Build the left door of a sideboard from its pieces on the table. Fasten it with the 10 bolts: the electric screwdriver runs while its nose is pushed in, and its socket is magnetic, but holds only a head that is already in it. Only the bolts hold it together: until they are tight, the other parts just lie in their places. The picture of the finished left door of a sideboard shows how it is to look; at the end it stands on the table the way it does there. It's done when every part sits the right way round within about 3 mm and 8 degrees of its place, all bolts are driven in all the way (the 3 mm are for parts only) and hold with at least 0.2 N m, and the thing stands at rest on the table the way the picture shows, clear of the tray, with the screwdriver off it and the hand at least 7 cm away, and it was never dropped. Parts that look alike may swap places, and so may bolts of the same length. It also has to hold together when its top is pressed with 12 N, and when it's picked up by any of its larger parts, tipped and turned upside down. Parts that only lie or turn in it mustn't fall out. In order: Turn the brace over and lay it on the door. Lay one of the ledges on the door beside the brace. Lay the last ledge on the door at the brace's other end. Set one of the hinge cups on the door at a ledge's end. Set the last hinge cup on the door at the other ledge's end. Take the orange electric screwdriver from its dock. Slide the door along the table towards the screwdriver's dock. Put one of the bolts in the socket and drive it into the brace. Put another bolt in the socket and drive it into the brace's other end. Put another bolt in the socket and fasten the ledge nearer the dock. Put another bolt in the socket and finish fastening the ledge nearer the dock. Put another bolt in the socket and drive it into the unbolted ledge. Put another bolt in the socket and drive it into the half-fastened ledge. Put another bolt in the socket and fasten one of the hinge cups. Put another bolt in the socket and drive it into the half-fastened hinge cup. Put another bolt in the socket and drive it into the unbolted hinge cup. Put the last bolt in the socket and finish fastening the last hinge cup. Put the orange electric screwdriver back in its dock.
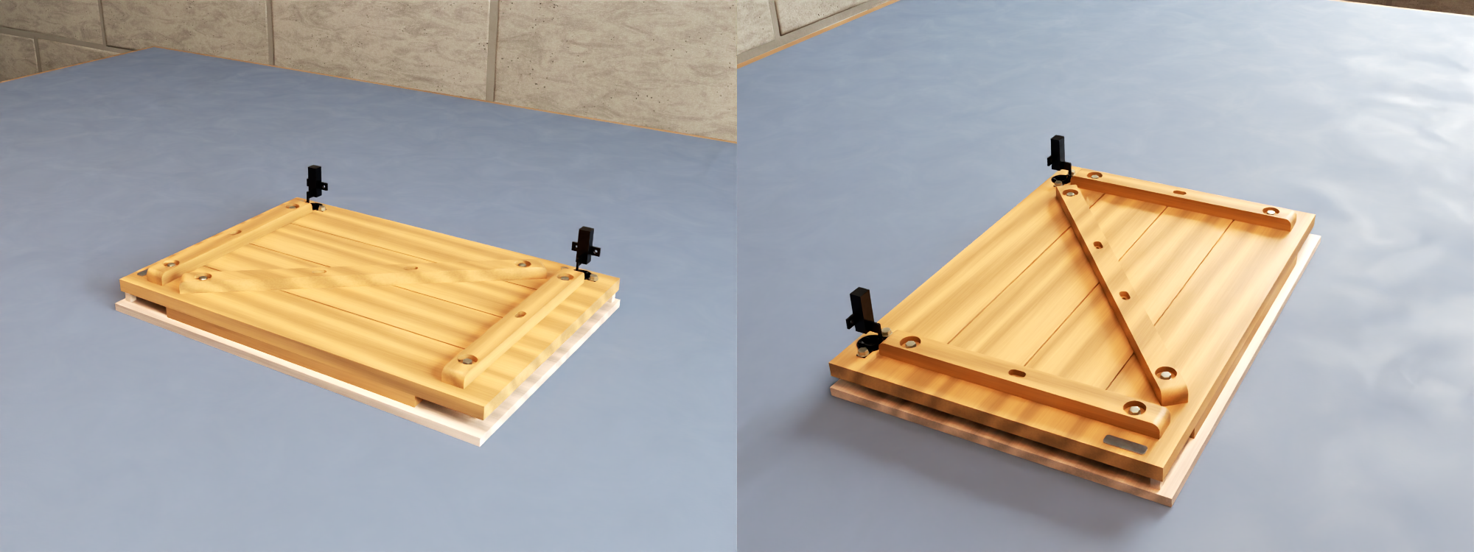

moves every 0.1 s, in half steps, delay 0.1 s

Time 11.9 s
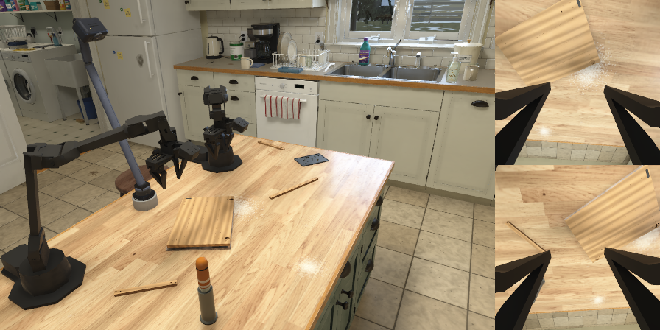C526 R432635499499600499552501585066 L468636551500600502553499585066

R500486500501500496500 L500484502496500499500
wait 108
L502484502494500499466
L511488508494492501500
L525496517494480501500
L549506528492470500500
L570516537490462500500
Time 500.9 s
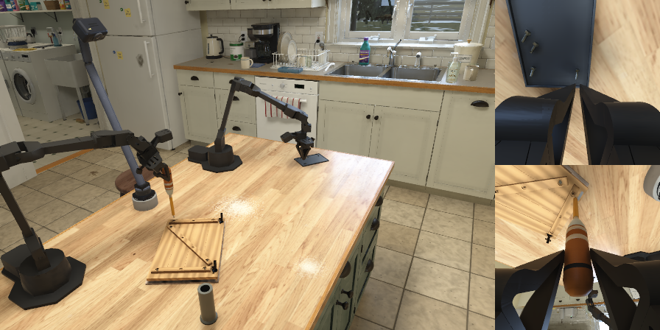C526 R422647529541587526442502582031 L559691648500600499521499402006

L497508505502506498500
hold
hold
hold
hold
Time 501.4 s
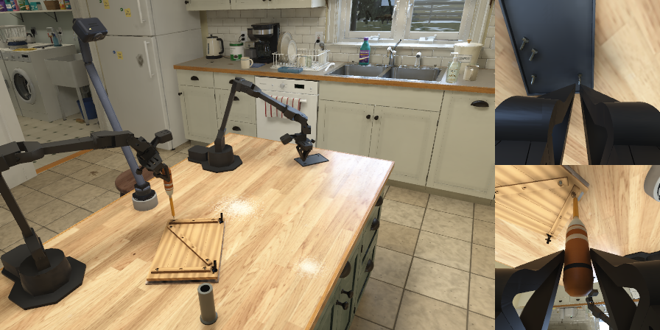C526 R422647529541587526442502582031 L559693649500600500517500402006

hold
hold
hold
hold
hold
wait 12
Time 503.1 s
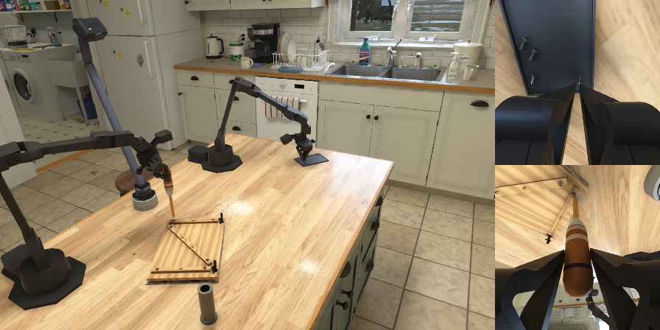C526 R422647529541587526442502582031 L559693649500600500517500402006

hold
hold
hold
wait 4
R501472496 L510496500500504498500
R499476494 L516498499499508496500
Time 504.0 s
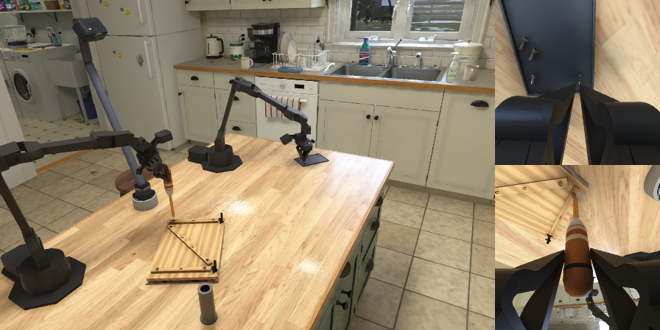C526 R422647529541587526442502582031 L559693649500600500517500402006

R500478490 L519500498499510494500
R500478490 L521502496497508493500
R500478490 L515506495499504496500
R499476494 L509508496498502498500
R499476496 L507506497
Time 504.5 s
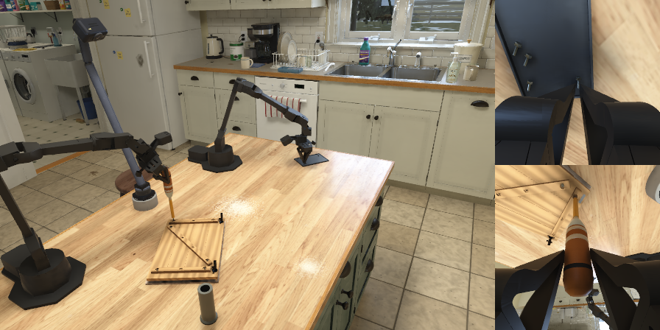C526 R421649527541587526442502582031 L559695649500600500512500401006

R500478500 L505506497
R500478500 L505504497
R502478500 L503504496500500498497
R502478500
R502478500
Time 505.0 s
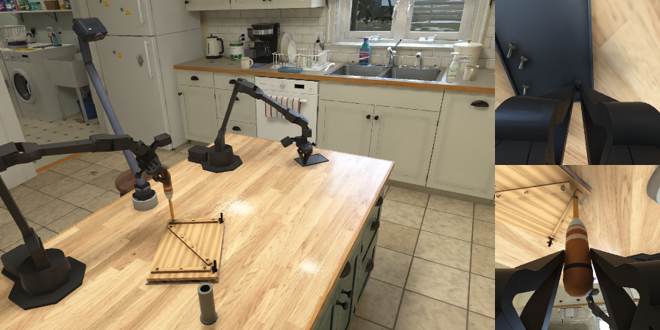C526 R421650527541587526442502582031 L560697649501600500512500401002

R502480500
R502482500
R504484501 L501502494498502500507
R504486501
R504488501
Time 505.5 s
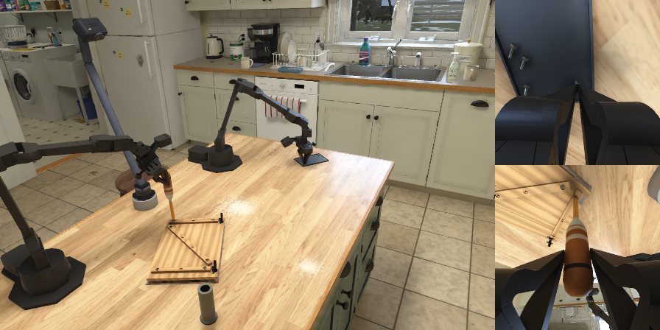C526 R421650527541587527442502582031 L560697649501600500512500401002

R504488501
R504490501
R504490501
hold
hold
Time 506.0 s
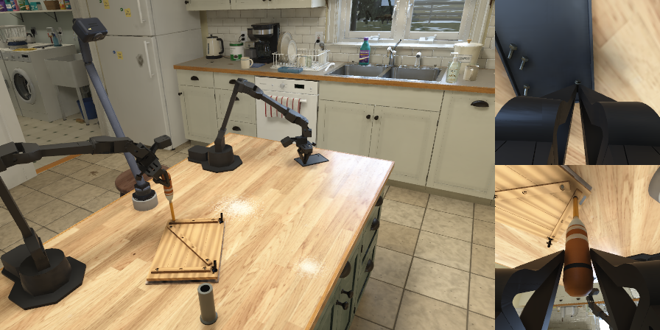C526 R421651527542587527442502582031 L560697649501600500512500401002

hold
hold
hold
L501502494500500500507
hold
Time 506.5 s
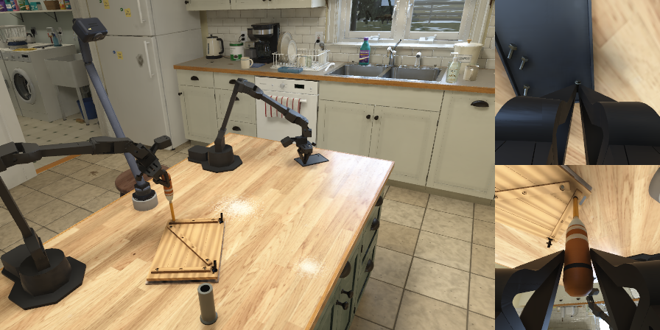C526 R421652527542587527442502582031 L560697649501600500512500401003

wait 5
R504486501503500496500
R504492501502500498500
R504498501500500500500
R502504500500500502500
R500508498497500504500
R500510498
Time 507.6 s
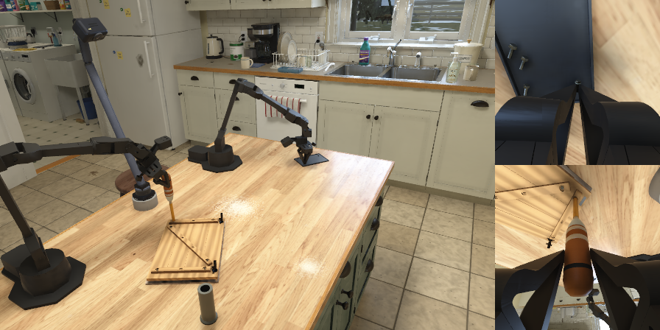C526 R421652527541587527442502582031 L560697649501600500512500401003

R498510498497500504500
hold
R499508496
hold
hold
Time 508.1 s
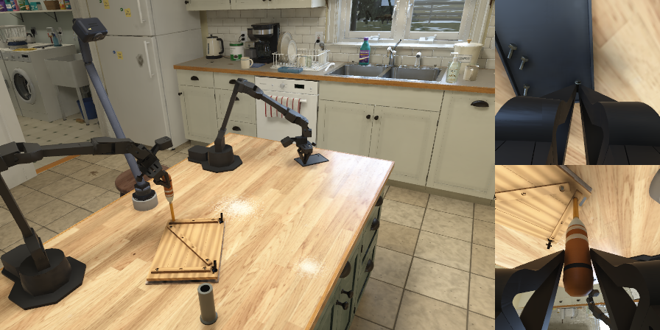C526 R421653527541587527442502582031 L560697649501600500512500401003

R496510497
hold
hold
R498510498
hold
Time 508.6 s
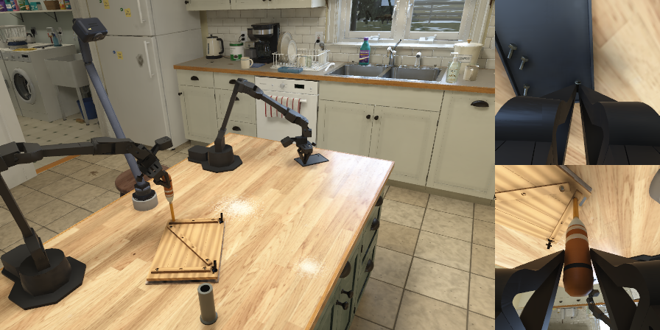C526 R421653527541587527442502582031 L560697649501600500512500401003

R496510497
R496510497497500504500
hold
hold
hold
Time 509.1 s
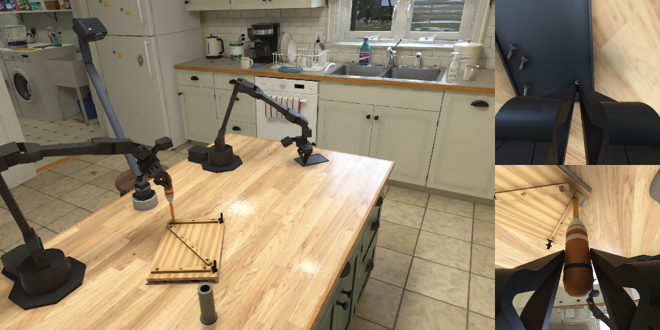C526 R421653527541587527442502582031 L560697649501600500512500401003

hold
R496510497
hold
R496500499500500500500
R498480500503500496500
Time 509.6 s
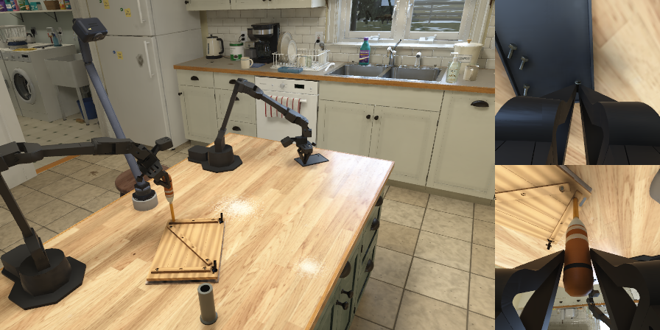C526 R421653527541587527442502582031 L560697649501600500512500401003

R500472500503500495500
R500470500
R500472500503500495500
hold
hold
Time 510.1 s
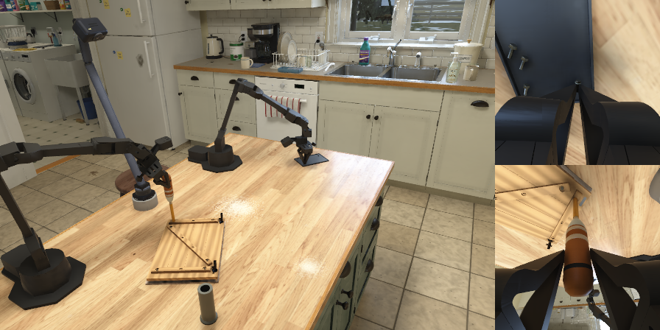C526 R421653527541587527442502582031 L560697649501600500512500401003

hold
hold
hold
hold
R502474500
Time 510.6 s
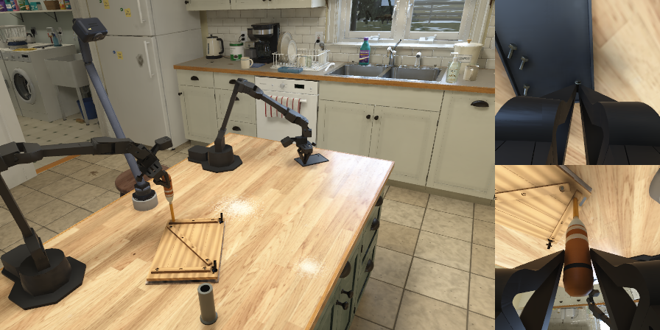C526 R421653527541587527442502582031 L560697649501600500512500401003

R502484500503500496500
R502498500500500500500
R502506500500500502500
R500512500497500504500
R500514500
R498514498
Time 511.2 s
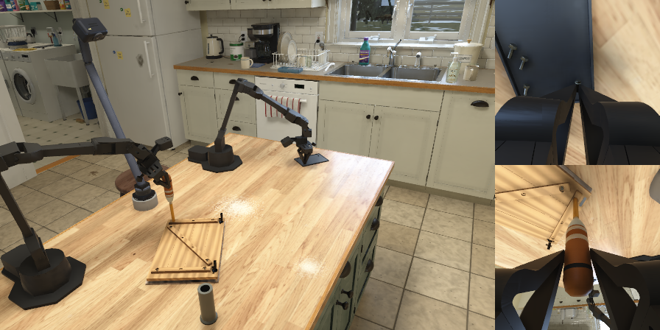C526 R421653527541588526442502582031 L560697649501600500512500401003

R498512498497500504500
hold
hold
hold
hold
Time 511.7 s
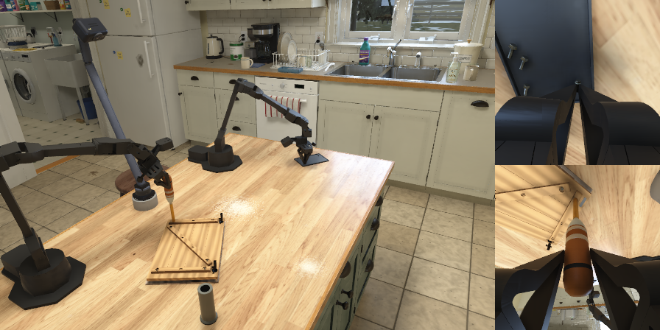C526 R422653527540588526442502582031 L560697649501600500512500401003

hold
R498510498
R498512498
hold
hold
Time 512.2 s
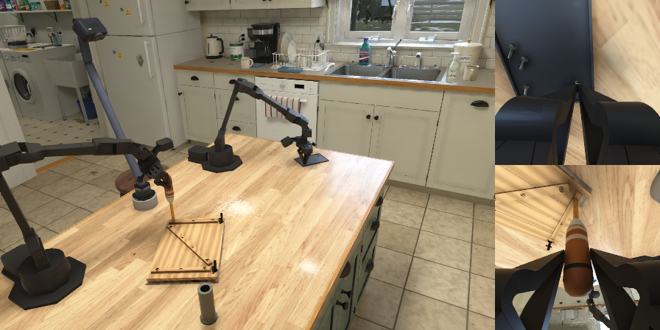C526 R422654527540588526442502582031 L560697649501600500512500401003

hold
R497512495
hold
hold
hold
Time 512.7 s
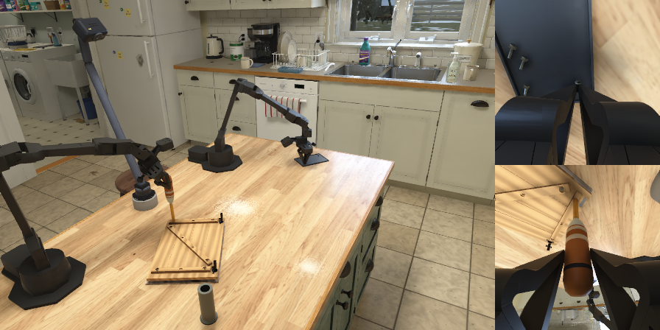C526 R422654527540588526442502582031 L560697649501600500512500401003

hold
R496512497
hold
hold
hold
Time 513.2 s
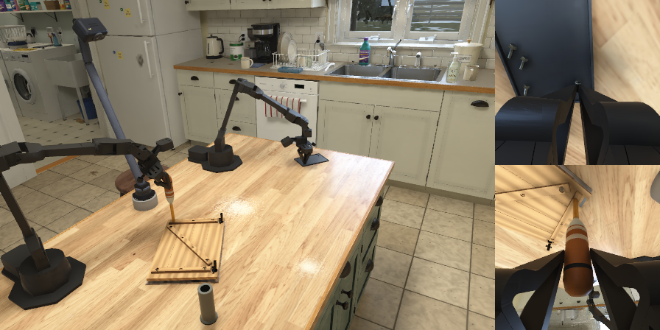C526 R422654527540588526442502582031 L560697649501600500512500401003

hold
hold
hold
hold
hold
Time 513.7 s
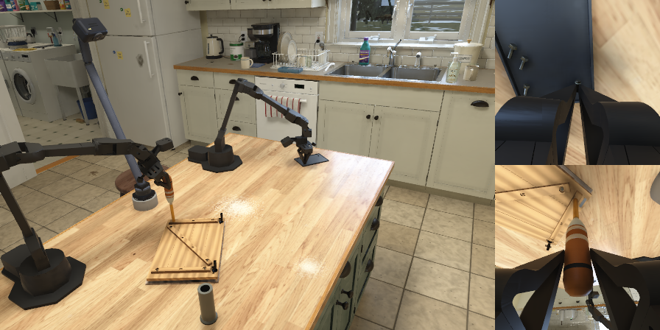C526 R422654527540588526442502581031 L560697649501600500512500401003

R499502496500502502500
R504476501505498497500
R508458502508498491500
R510452500
R510454502
R507452506506498491500
R505454507
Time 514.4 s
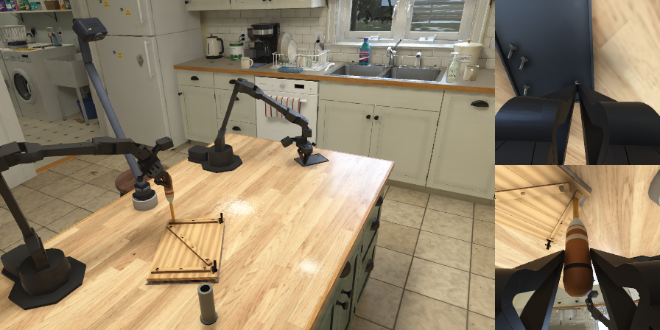C526 R422652527540588527441502581031 L560697649501600500512500401003

R506458501
R506460499506500491500
R504458503
R501458506506500491500
R503456505508500491500
R504454503508500491500
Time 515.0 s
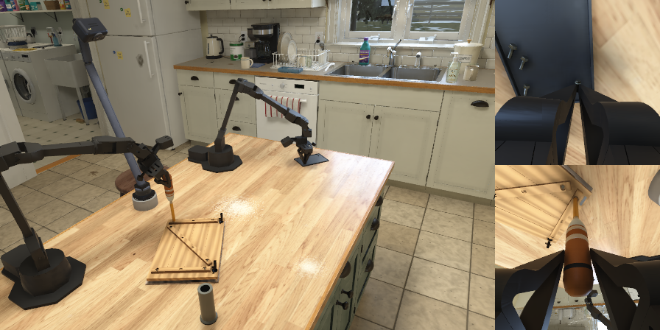C526 R422652527540588527441502580031 L560697649501600500512500401003

R506450499
R509450498506502491500
hold
hold
hold
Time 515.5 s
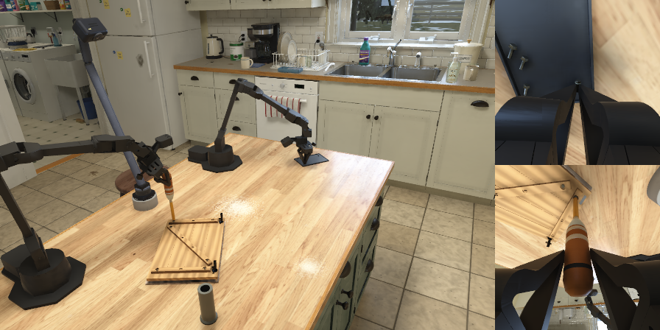C526 R422650527540588527441502581031 L560697649501600500512500401003

hold
hold
hold
hold
hold
hold
hold
hold
hold
hold
hold
hold
hold
hold
hold
hold
hold
R504462501
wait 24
R504460501 L503494495498500498500
R504450501 L509466496497496495500
R506440501506502489500 L512440492495486493500
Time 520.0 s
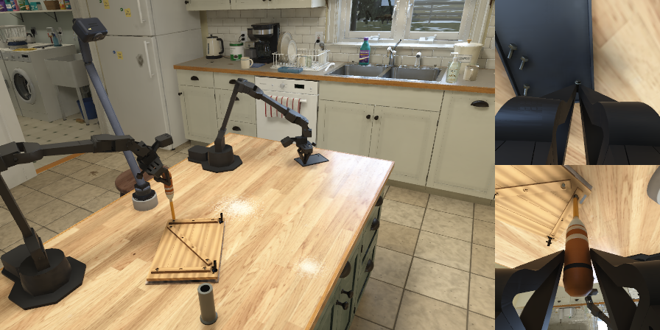C526 R422650527540587527441502581031 L560697649501600500512500401003

R509430504509502487500 L508426479489462496500
R514428511509500486500 L498422461484438497500
R524436521509500484500 L463442439482418509500
R534442531510500482500 L430458421484408519500
R543444539512498480500 L407468406484404527500
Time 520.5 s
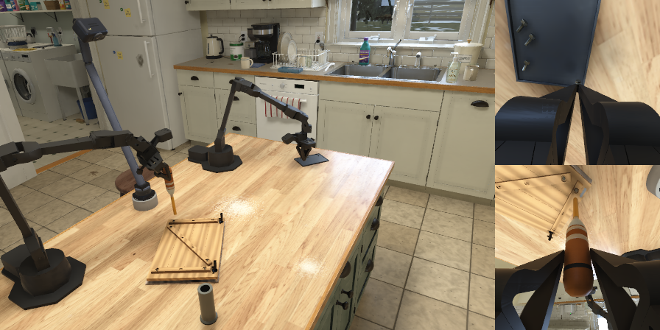C526 R424643528544585529442502581031 L557690643497600492549495413003

R548448543513498478500 L402468400488404530500
R554446546513498476500 L406464399492404531500
R557444548513498474500 L408462400495404534500
R561446553513498474500 L406462399496406538500
R560444555513498474500 L404462399500408541500
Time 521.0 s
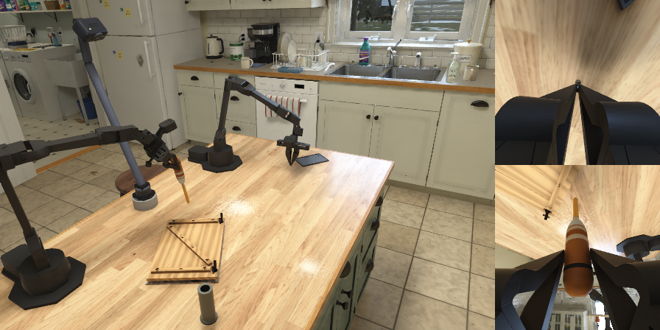C526 R433638536553578534441504581031 L537687624482596480594511469003

R560444555513498474500 L408464402503410546500
R559444553513498474500 L410468402508410549500
R556448548513498476500 L411470406512412549500
R553452541513498478500 L408472410518414553500
R549454539512498480500 L403478413521418555500
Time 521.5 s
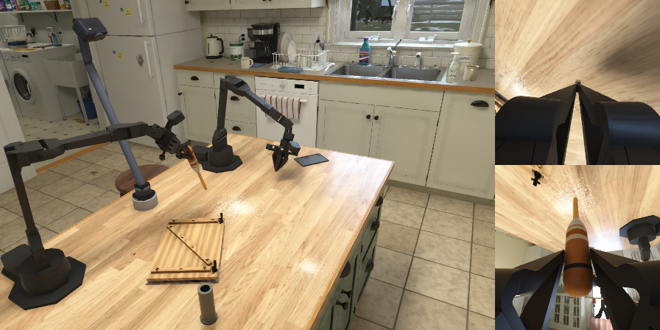C526 R444633545561568539441507580031 L519684604466589470583543536003

R544456535512498480500 L403480415527420559500
R535456530512498482500 L401480415530422561500
R524462521509498484500 L401478415534426562500
R518476514 L406480411536428562500
R513488509 L410478410540432563500
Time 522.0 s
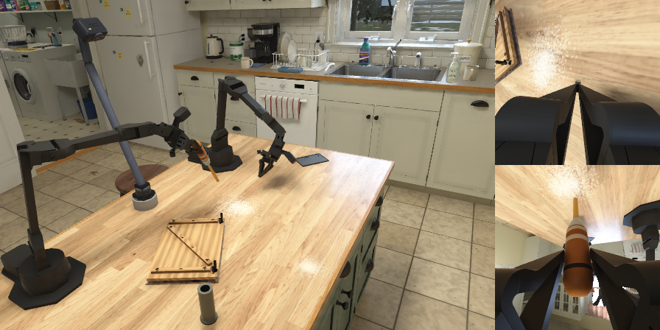C526 R450631550566562543441508580031 L502681589452580464530554579003

R509492506 L412476411544434564500
R505492503503498495500 L412472411546436563500
R505488503503498495500 L409472414548440563500
L410472420551444561500
R504482501505500495500 L418470430550450557500
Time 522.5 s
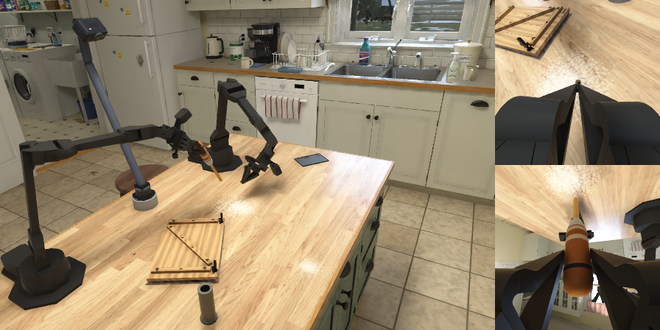C526 R452633552567560544440509579031 L481678571435565461461515591003

R504482501 L432464441543460550500
L450452453528472534500
R504482501504500493500 L464444464512484521500
L479452475
L488458481
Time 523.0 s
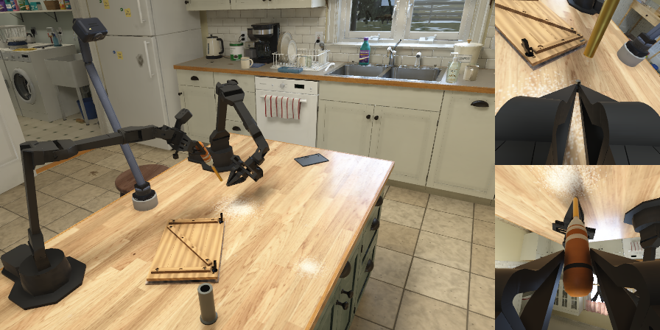C526 R452633552567559544440509579031 L469673562426555461442477578003

hold
R502476500 L497466487
R500470500505500495500 L498466491
R500464500
hold
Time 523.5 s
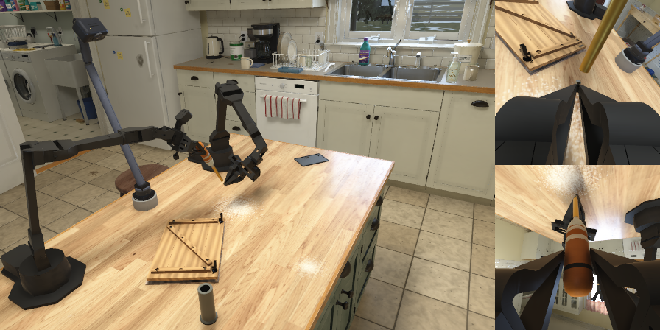C526 R452633552567559544440509579031 L467672561426555461441476577003

R502462500506500493500
R502462500
hold
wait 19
L500472492495500497490
L500468492
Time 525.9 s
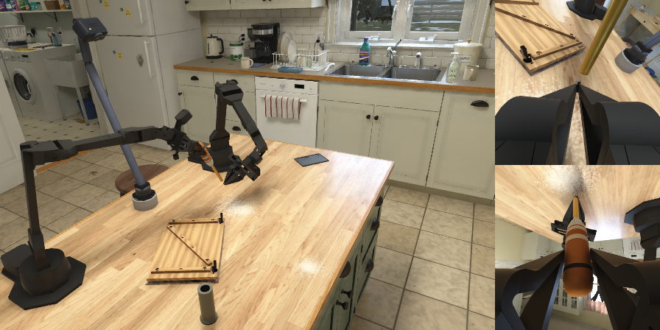C526 R452633552567559544440509579031 L467671561426555461441476577003

L498466491
L498464491
L498462491
L498462491
L498464491
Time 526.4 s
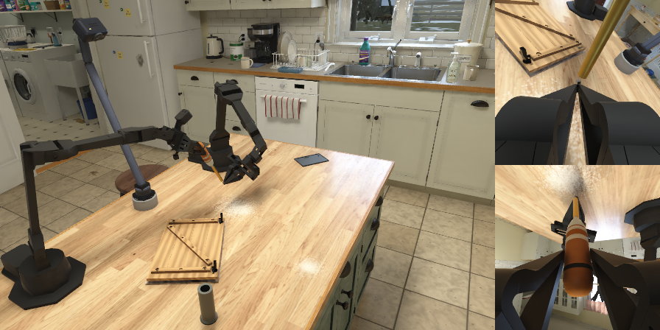C526 R452633552567559544440509579031 L467670560426555461441475577002

L498464491
hold
L500466492
hold
L500468492
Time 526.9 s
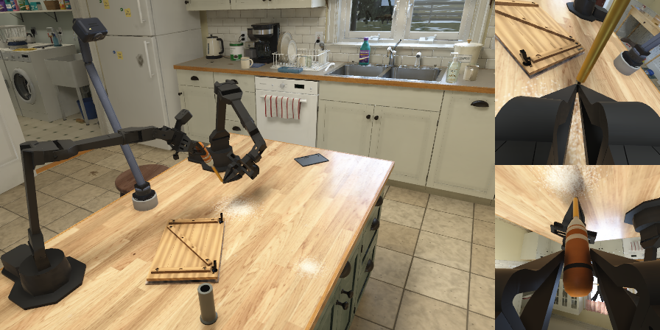C526 R452633552567559544440509579031 L466669560426555461441476577002

L498468491
L498466491
hold
R502464498 L498466491
R503464496 L496466491
R504464493 L494466489490500498500
R504464491 L492466488
R506464489 L490466488
